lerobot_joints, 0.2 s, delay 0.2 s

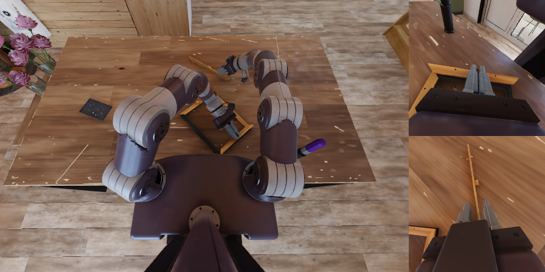R joints 4 71 16 42 63 41 -103, 698 -101 57, 43 56 -71, 79 -61 0, 32. L joints -29 46 48 60 -119 -73 -153, 284 -148 72, -66 -59 -47, -67 74 2, 7. Torso joints 676. Base. Head 0 68. Camera 1 -2 766, 37 0 -93, 0 -100 0
{"right_j1.pos": 3.8, "right_j2.pos": 71.2, "right_j3.pos": 15.8, "right_j4.pos": 42.5, "right_j5.pos": 63.0, "right_j6.pos": 41.3, "right_j7.pos": -103.0, "right_grip.pos": 34, "left_j1.pos": -29.1, "left_j2.pos": 45.8, "left_j3.pos": 47.9, "left_j4.pos": 59.9, "left_j5.pos": -119.5, "left_j6.pos": -73.2, "left_j7.pos": -152.8, "left_grip.pos": 7, "t1.pos": 675.8, "forward.pos": 0.0, "left.pos": 0.0, "turn_left.pos": 0.0, "pan.pos": -0.1, "tilt.pos": 67.9}

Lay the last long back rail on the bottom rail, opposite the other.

{"right_j1.pos": 3.9, "right_j2.pos": 71.3, "right_j3.pos": 15.7, "right_j4.pos": 42.4, "right_j5.pos": 63.0, "right_j6.pos": 41.5, "right_j7.pos": -103.0, "right_grip.pos": 44, "left_j1.pos": -29.4, "left_j2.pos": 48.2, "left_j3.pos": 47.6, "left_j4.pos": 58.0, "left_j5.pos": -119.8, "left_j6.pos": -72.8, "left_j7.pos": -154.2, "left_grip.pos": 0, "t1.pos": 675.9, "forward.pos": -0.1, "left.pos": -0.1, "turn_left.pos": 0.0, "pan.pos": 0.0, "tilt.pos": 67.9}
